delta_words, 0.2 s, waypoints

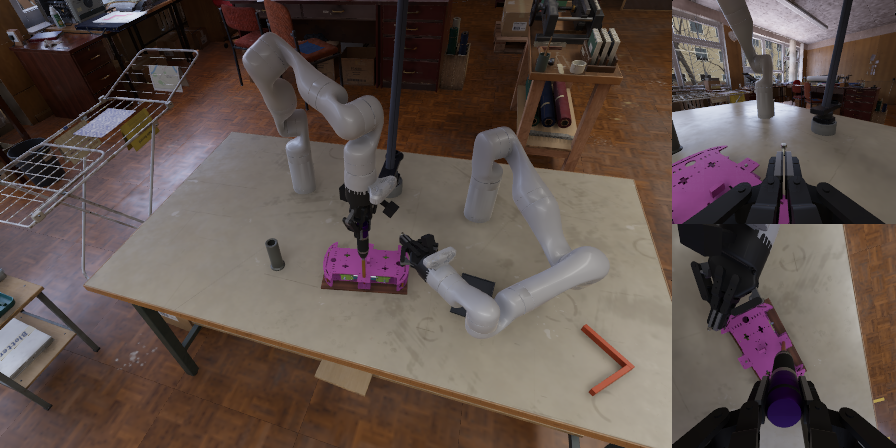R 13 695 700, 0 100 0, -58 -1 -81, 31. L 140 822 759, -44 9 89, 90 0 44, 2. Camera 1712, -6 69 72, 100 8 0

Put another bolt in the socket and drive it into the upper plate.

R up 2 close 16 L right 0 close 2
